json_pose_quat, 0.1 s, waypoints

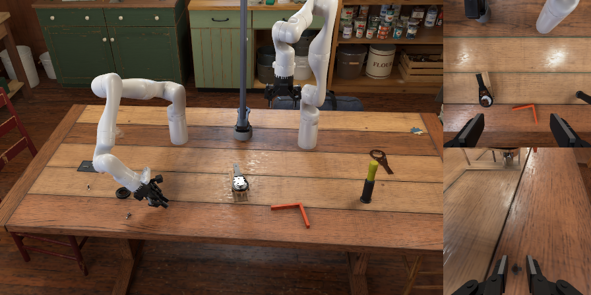R 559 -301 800, -14 63 -77, 98 22 0, 26. L 327 186 1152, 0 0 -100, 0 100 0, 85. Camera 1814 136 2060, -79 -11 -60, -11 99 -4
{"right": {"position": [0.559, -0.301, 0.800], "rotation": [0.268, -0.587, -0.734, -0.214], "gripper": 0.026}, "left": {"position": [0.327, 0.186, 1.152], "rotation": [0.001, -0.001, 1.000, -0.001], "gripper": 0.085}}

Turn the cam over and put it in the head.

{"right": {"position": [0.559, -0.301, 0.794], "rotation": [0.267, -0.583, -0.736, -0.214]}}
